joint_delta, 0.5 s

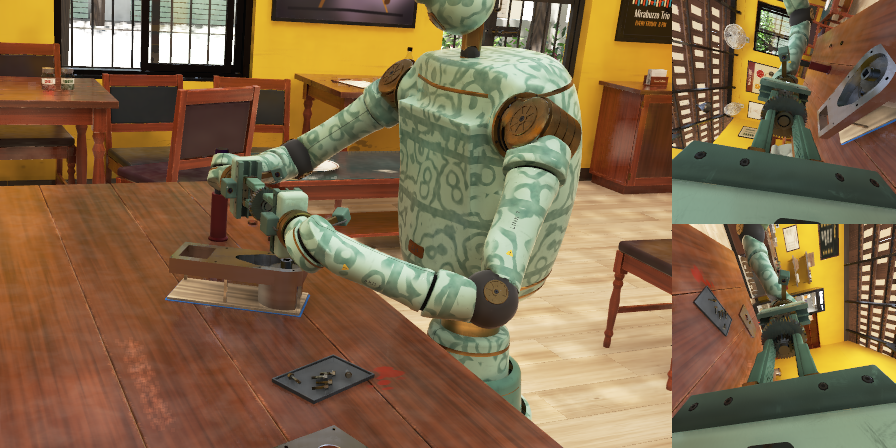R joints 48 37 -50 98 149 -53 24, 481 -17 995, 1 100 0, 0 0 100, 26. L joints 38 27 -32 97 137 -68 38, 480 23 995, 0 -100 0, 0 0 -100, 25. Torso joints 294. Base. Camera 1017 1432 1423, -41 -87 -29, -91 41 8

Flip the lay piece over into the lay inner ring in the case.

R500499499499499501500534 L499499499500499501499475
